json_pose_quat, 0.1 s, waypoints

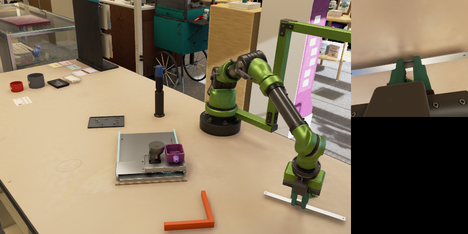R 210 484 28, -24 -8 -97, 33 -95 0, 17. Camera 991 820 658, -60 -67 -44, -75 66 2
{"arm": {"position": [0.210, 0.484, 0.028], "rotation": [0.020, 0.978, 0.164, -0.124], "gripper": 0.017}}

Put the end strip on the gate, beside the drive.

{"arm": {"position": [0.232, 0.475, 0.049], "rotation": [0.022, 0.978, 0.162, -0.128], "gripper": 0.000}}
